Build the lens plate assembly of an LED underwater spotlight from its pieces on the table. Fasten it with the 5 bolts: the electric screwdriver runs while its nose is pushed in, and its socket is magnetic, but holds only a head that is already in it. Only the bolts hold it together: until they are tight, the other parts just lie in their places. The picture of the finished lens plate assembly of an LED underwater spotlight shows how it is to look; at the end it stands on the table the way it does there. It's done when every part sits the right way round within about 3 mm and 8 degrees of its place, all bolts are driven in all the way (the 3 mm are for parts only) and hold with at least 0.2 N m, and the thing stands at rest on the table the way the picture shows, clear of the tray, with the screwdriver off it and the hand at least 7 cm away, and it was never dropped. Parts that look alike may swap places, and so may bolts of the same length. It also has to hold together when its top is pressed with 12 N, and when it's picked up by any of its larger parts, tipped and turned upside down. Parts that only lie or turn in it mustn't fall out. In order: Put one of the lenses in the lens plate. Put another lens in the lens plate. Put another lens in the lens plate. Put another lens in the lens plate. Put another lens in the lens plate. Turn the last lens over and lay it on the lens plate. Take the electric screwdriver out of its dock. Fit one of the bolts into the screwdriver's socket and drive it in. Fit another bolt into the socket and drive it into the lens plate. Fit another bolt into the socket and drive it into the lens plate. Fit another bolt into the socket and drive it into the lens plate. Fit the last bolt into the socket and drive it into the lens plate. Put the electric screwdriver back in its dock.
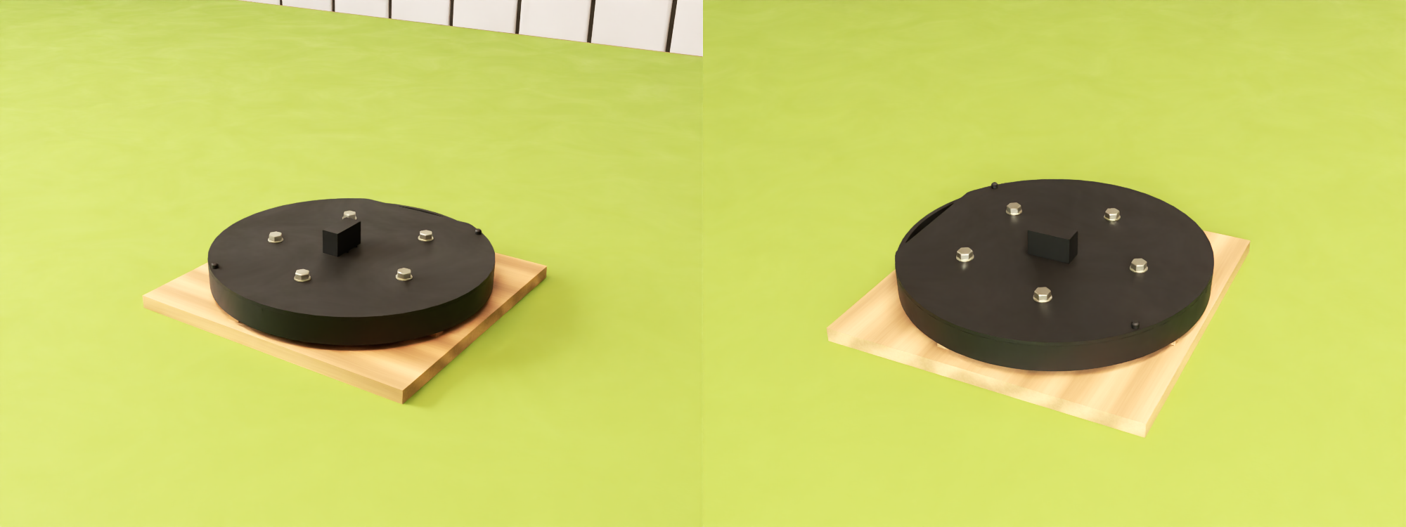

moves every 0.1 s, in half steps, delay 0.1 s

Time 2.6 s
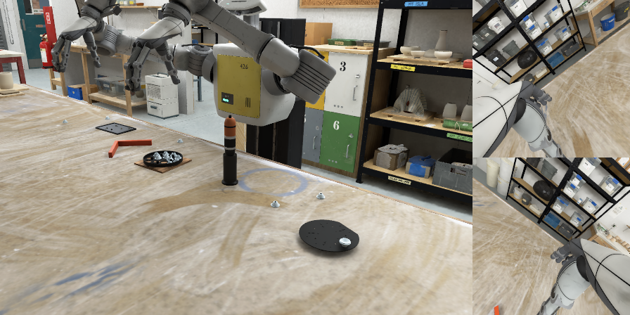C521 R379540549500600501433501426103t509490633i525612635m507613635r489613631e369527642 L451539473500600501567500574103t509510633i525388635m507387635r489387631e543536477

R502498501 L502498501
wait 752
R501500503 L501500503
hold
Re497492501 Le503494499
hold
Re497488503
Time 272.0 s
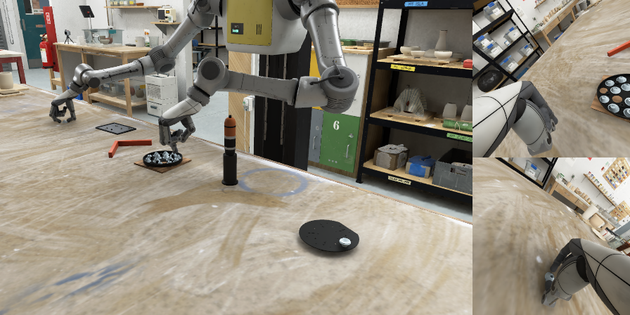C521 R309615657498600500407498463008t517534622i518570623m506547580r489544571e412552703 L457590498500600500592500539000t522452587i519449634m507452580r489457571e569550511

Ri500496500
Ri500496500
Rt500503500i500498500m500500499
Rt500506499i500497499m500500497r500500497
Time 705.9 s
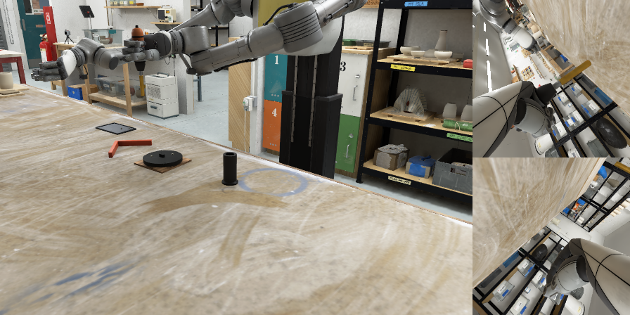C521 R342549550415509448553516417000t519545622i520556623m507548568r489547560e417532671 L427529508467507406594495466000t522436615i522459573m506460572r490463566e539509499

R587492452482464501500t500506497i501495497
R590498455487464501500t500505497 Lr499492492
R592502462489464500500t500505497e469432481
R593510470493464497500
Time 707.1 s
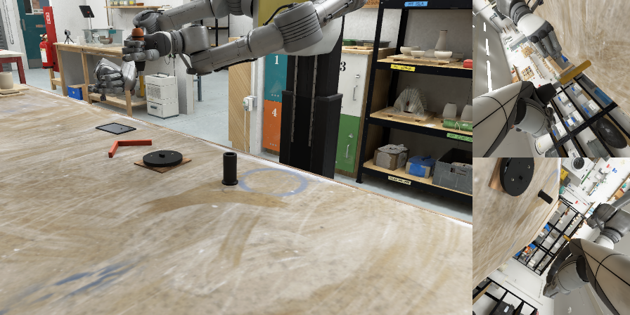C521 R400558530474503403597501474000t519545622i520556623m507548568r489547560e409513660 L426529508467507406594495466000t522436615i522459573m506460572r490463566e539509499

R581542519513466495500
R575542518512468496500 Lr500492493
R568536513510472496500
R563534509510476496500
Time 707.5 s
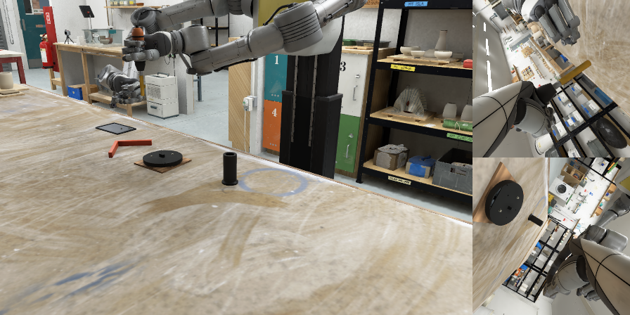C521 R417567534497512401600498496000t519545622i520556623m507548568r489547560e408512655 L427529508467507406594495466000t522436615i522459573m505460572r490463566e539509499

R557530509510478498500 Lm500491491
R551526508508480497500e502500464
R544522508508482497500t501506498
R536516507505486498500 Li501492488r499492493
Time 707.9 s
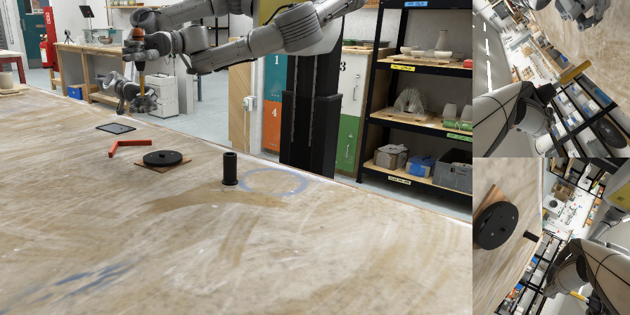C521 R428574536512517402599495511000t519545622i520556623m507548568r489547560e408512649 L427529508467507406594495466000t522436615i522459573m506460572r490463566e539509499

R532514507504488500500
R524510506504492500500
R516504504503494499500
R510500502 Lm501490492
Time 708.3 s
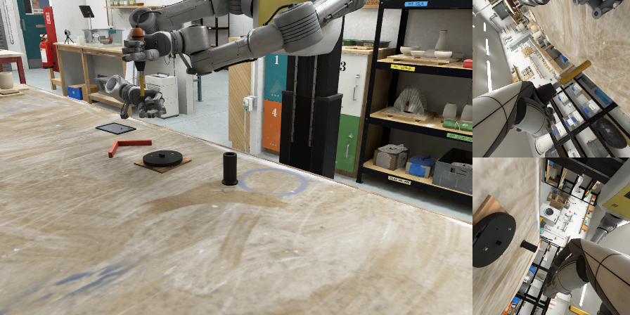C521 R434577537519520404598494518000t519545622i520556623m507548568r489547560e409512647 L427529508467507406594495466000t522436615i522459573m506460572r490463566e539509499

hold
hold
R504498502
hold
hold
Lm500491491
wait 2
Li500492488m499490492
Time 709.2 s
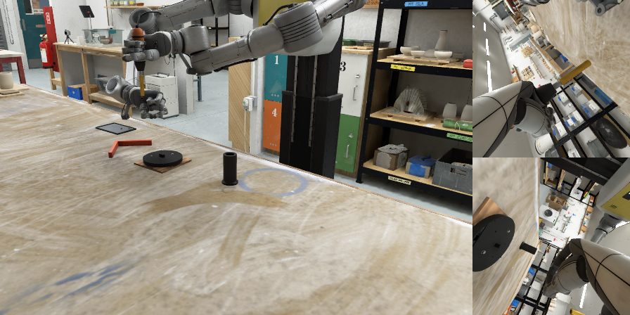C521 R435577537520520404598493519000t519545622i520556623m507548568r489547560e409512647 L427529508467507406594495466000t522436615i521459573m506460572r490463566e539509499

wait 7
Lm500491491
hold
hold
hold
hold
hold
Lm501490491
hold
hold
hold
L503500503
L505504509i501492487
L509510519
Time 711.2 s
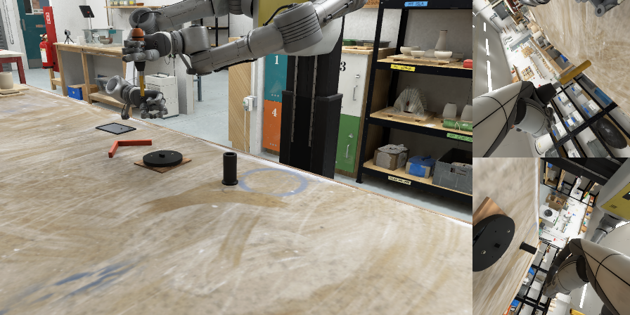C521 R435577537520520404598493519000t519545622i520556623m507548568r489547560e409512647 L427529509467507406594495466000t522436615i521459573m506460572r490463566e538510499

L513516527m500490492
L514522534e491518511
L513526536
L512526538
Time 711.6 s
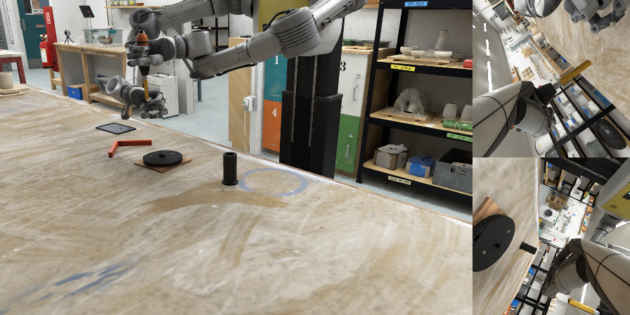C521 R435577537520520404598493519000t519545622i520556623m507548568r489547560e409512647 L429534515467507406594495466000t522436615i522459573m506460572r490463566e537513501

L510524532
L509522525m499491491
L509520515
L507516509
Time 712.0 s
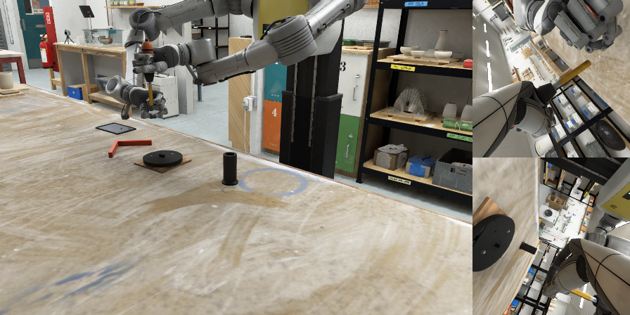C521 R435577537520520404598493519000t519545622i520556623m507548568r489547560e409512647 L430540520467507406594495466000t522436615i522459573m506460572r490463566e536518504

L504512506
L504508502
hold
hold
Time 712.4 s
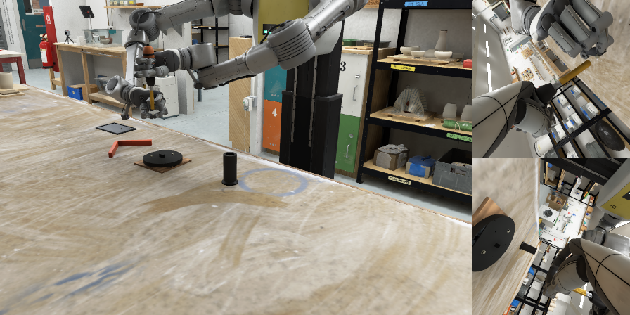C521 R435577537520520404598493519000t519545622i520556623m507548568r489547560e409512647 L430542521467507406594495466000t522436615i522459573m506460572r490463566e536520505

hold
Lm500490492
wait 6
Ri501496498
hold
hold
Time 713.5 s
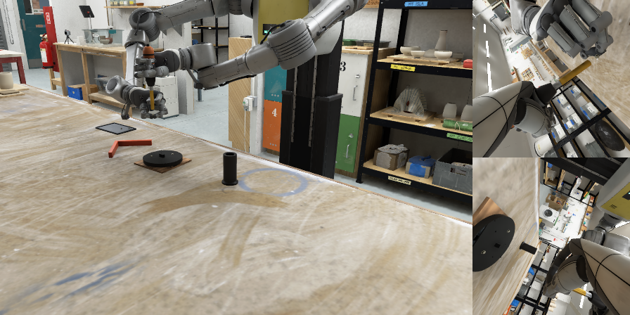C521 R435577537520520404598493519000t519545622i520556623m507548568r489547560e409512647 L430542521467507406594495466000t522436615i522459573m506460572r490463566e536519505

Lm501491491
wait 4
Lm500490492
hold
hold
Rt502506497
hold
Lm499491491
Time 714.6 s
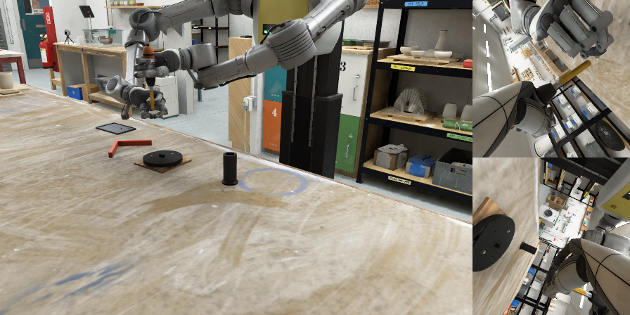C521 R435577537520520404598493519000t519545622i520556623m507548568r489547560e409512647 L430542521467507406594495466000t522436615i522459573m506460572r490463566e536519505

Li500492488
hold
Rt502506498
Rt502506498
Rt502506497
Rt502505497 Lm500490492
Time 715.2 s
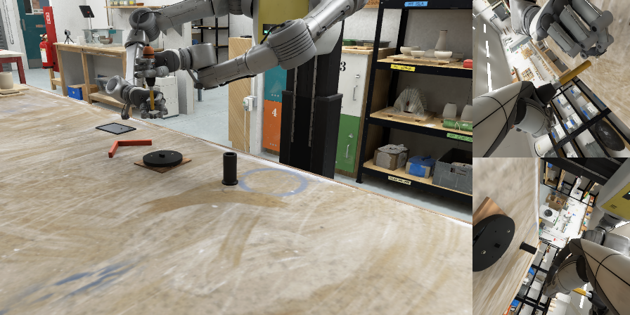C521 R435577537520520404598493519000t519546622i520556623m507548568r489547560e409512647 L430542521467507406594495466000t522436615i521459573m506460572r490463566e536519505

Rt502505497
Rt502505498
Rt502506498 Li501492488
Rt502506497
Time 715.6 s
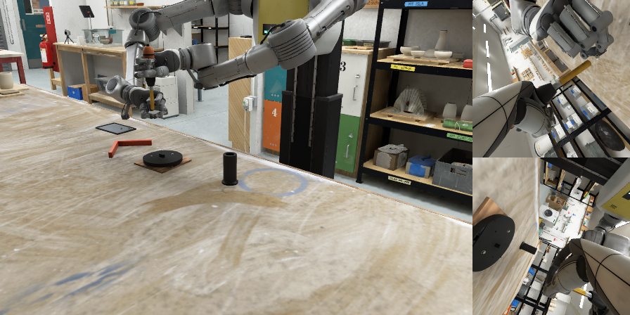C521 R435577537520520404598493519000t519545622i520556623m507548568r489547560e409512647 L430542521467507406594495466000t522436615i521459573m506460572r490463566e536519505

Rt502505497
Rt502505497
Rt502505498
Rt502506498
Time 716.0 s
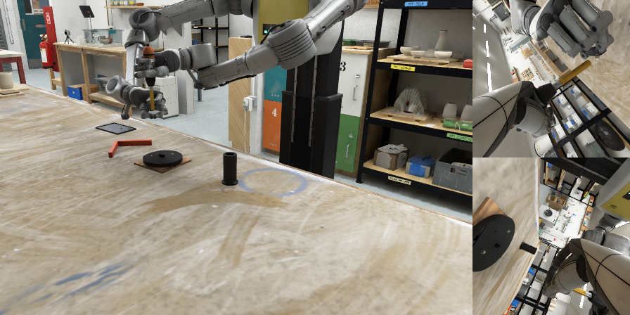C521 R435577537520520404598493519000t519545622i520556623m507548568r489547560e409512647 L430542521467507406594495466000t522436615i522459573m506460572r490463566e536519505

Rt503506497i500496498
Rt503506497
Rt502505497
Rt503506497 Lm501491491
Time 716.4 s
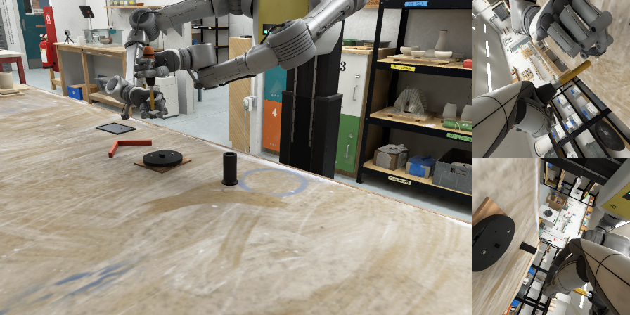C521 R435577537520520404598493519000t519545622i520556623m507548568r489547560e409512647 L430542521467507406594495466000t522436615i522459573m506460572r490463566e536519505

Rt503506497
Rt503506497
Rt503506497
Rt503506497
Rt503506497
Rt503506497 Lm500490492
Rt503506497
Rt503506497
Rt503506497
Rt503506497 Lm499491491
Rt503506497
Rt503506497
Rt503506497
Rt503506497
Rt503506497
Rt503506497 L504498502502498501500
Rt503506497 L504498500502496501500e493498506
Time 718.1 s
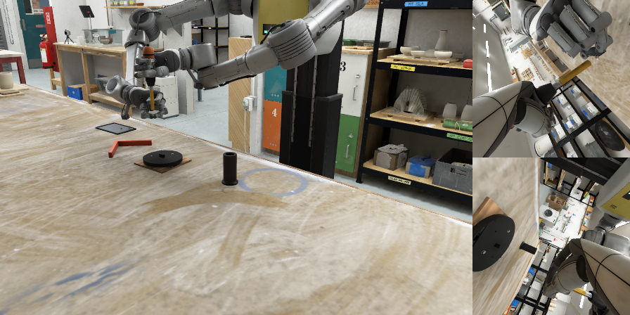C521 R435577537520520404598493519000t519545622i520556623m507548568r489547560e409512647 L430542521467507406594495467000t522436615i522459573m506460572r490463566e536520505

Rt503506497 L507500499500492500500
Rt503506497 L509500499500486500500m500490492
Rt503506497 L511502500502482501500
Rt503506497 L511500500502480501500
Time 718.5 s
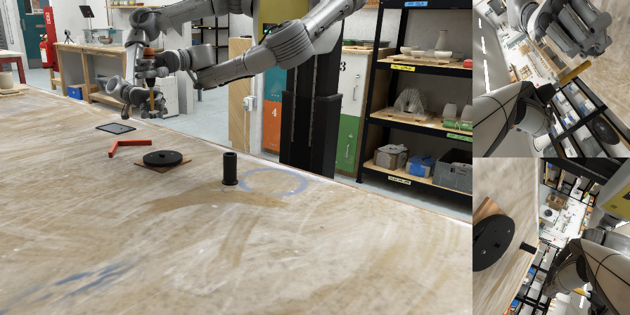C521 R435577537520520404598493519000t519545622i520556623m507548568r489547560e409512647 L431543520474507404596496474000t522436615i522459573m506460572r490463566e534521507

Rt503506497 L512502498500480500500i501492487
Rt503506497 L511502500500482500500
Rt503506497 L509500499500486500500
Rt503506497 L506498500503490499500
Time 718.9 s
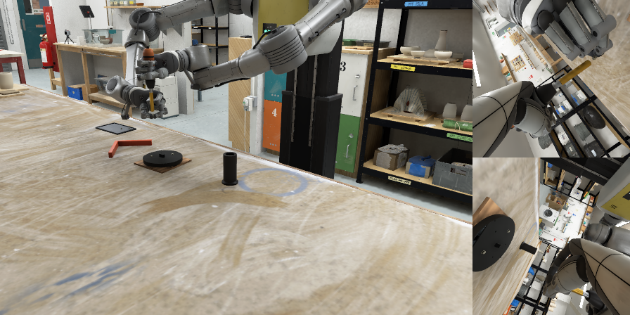C521 R435577537520520404598493519000t519545622i520556623m507548568r489547560e409512647 L433543520487507401599496487000t522436615i522459573m506460572r490463566e531524512

Rt503506497
Rt503506497
Rt503506497 Lm501491491
Rt503506497
Rt503506497
Rt503506497
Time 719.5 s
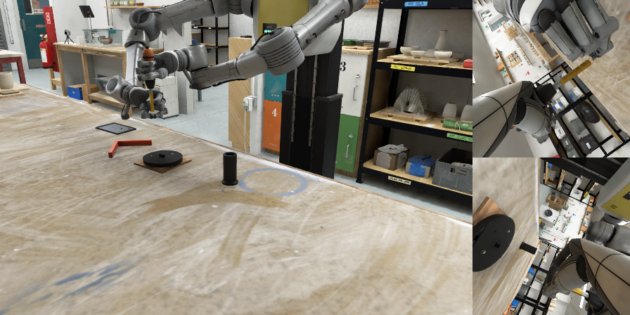C521 R435577537520520404598493519000t519545622i520556623m507548568r489547560e409512647 L434544520490507401599495490000t522436615i522459573m506460572r490463566e530525512

Rt503506497
Rt503506497 Lm500490492
Rt503506497 Li500492488
Rt503506497
Rt503506497
Rt503506497
Rt503506497
Rt503506497 Lm499491491
Rt503506497
Rt503506497 L504498502
Rt503506497 L506500502
Rt503506497 L506502502
Rt503506497 L504504502
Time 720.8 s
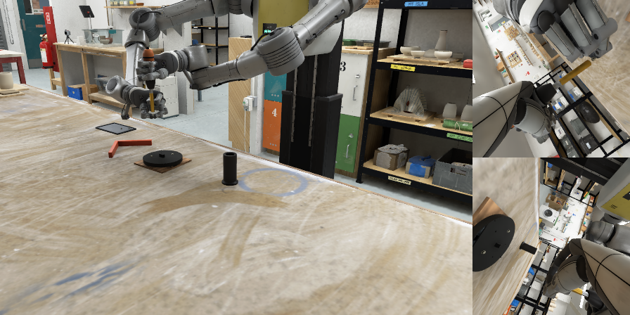C521 R435577537520520404598493519000t519545622i520556623m507548568r489547560e409512647 L434544520490507401599495490000t522436615i521459573m505460572r490463566e530525512

Rt503506497 L504504502
Rt503506497 L504504500m500490492
Rt503506497 L504502500
Rt503506497
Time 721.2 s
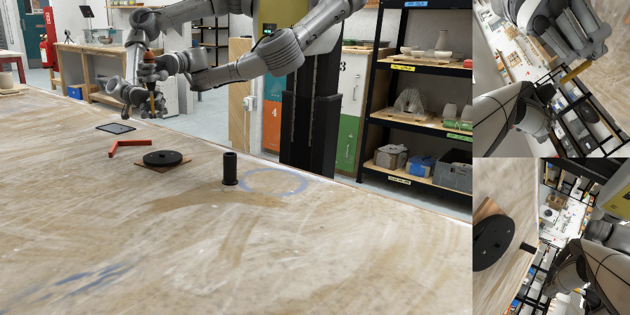C521 R435577537520520404598493519000t519545622i520556623m507548568r489547560e409512647 L434545520490507401599495490000t522436615i521459573m506460572r490463566e530526513

Rt503506497 L504500502500498500500
Rt503506497
Rt503506497
Rt503506497 L504498500502498501500m501491491
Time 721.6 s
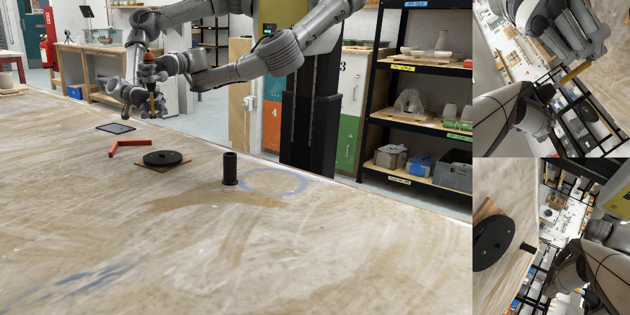C521 R435577537520520404598493519000t519545622i520556623m507548568r489547560e409512647 L434546520491507401599495491000t522436615i521459573m506460572r490463566e530526513

Rt503506497 L506498500502496501500i501492487
Rt503506497 L506498502499494502500
Rt503506497 L505498504499494502500e490498509
Rt503506498 L506498502500494500500r499491494
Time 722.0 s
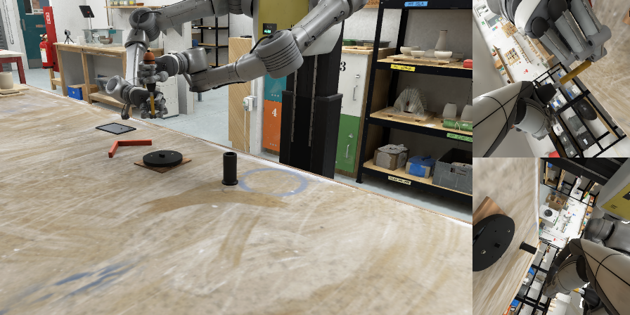C521 R435577537520520404598493519000t519545622i520556623m507548568r489547560e409512647 L435546520495507400600496494000t522436615i522459573m506460572r490463566e529527514

Rt503506498 L504498502500494500500
Rt503505498 L503498499m500490492
Rt502504498i500497499m500500501r500499501 L503498499502500501500
Rt502504498m500500502 L503496499502504501500r499492493
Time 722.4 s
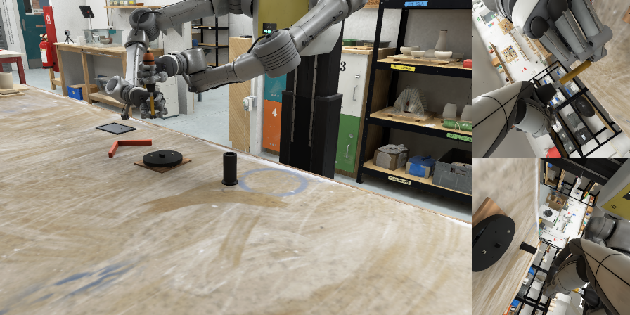C521 R435577537520520404598493519000t519545622i520556623m507548568r489547561e409512647 L435546520497507400600495496000t522436615i522459573m506460572r490463567e528526515

Rt503505497i501496498m500500501 L501496498502510501500
Rt503506497 L498496499500514500500
Rt503506497m500500499r500500499 L497498501500516500500
Rt503506497r500501499 L497498501502514501500
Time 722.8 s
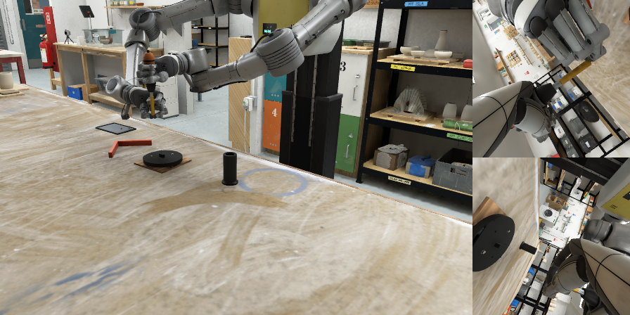C521 R435577537520520404598493519000t519545622i520556623m507548569r489546561e409512647 L434546520488507401599495488000t522436615i522459573m506460572r490463566e531525512

Rt503506497 Lm499491491
Rt503506497 L504498500502496501500
Rt503506497m500501499 L506498500500488500500
Rt503506497 L506498500
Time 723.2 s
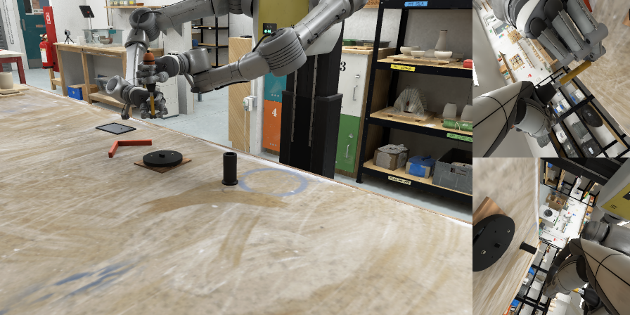C521 R435577537520520404598493519000t519545622i520556623m507548568r489547560e409512647 L434546520489507401599496489000t522436615i522459573m505460572r490463566e530526513

Rt503506497
Rt503506497
Rt503506497
Rt503506497 Lm500490492
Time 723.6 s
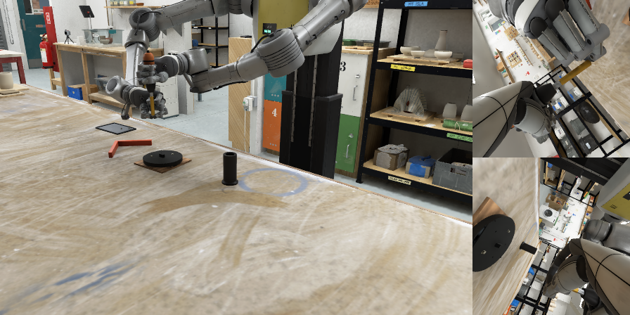C521 R435577537520520404598493519000t519545622i520556623m507549568r489547560e409512647 L434546520490507401599495490000t522436615i522459573m505460572r490463566e530526513

Rt503506497 Lr500492492
Rt503506497 L504496502
Rt503506497 L504492502
Rt503506497 L504490500
Rt503506498 L504488500
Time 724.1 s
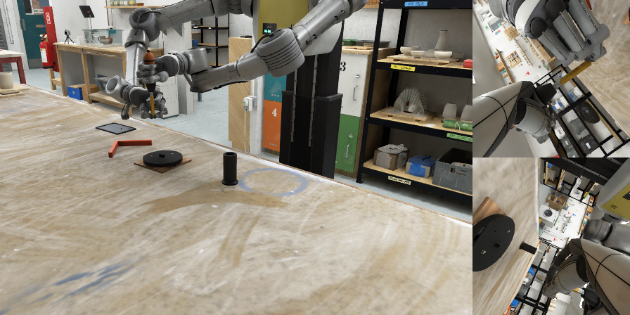C521 R435577537520520404598493519000t519545622i520556623m507549568r489547560e409512647 L434546520490507401599495490000t522436615i522459573m506460572r490463566e530526513

Rt503506498 L502484501m501491491
Rt503505498 L502482501
Rt501505498i501494498 L502484501
L504486502r499492493
